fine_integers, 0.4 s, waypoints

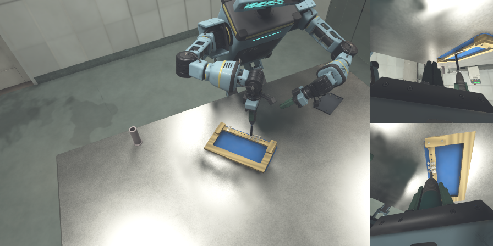R 526 -259 174, 1 0 -100, 73 -69 1, 36. L 481 -65 102, -31 -71 -63, 79 -56 24, 2. Base. Camera 1320 -745 1197, -65 14 -75, 33 93 -12
52618,-25884,17408,28845,12432,183,3606,48109,-6460,10227,21970,9863,-8509,179,0,0,0

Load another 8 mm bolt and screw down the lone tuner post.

52617,-25888,17008,28875,12426,226,3,47327,-12452,10154,19912,13598,-10215,0,-10,-22,0
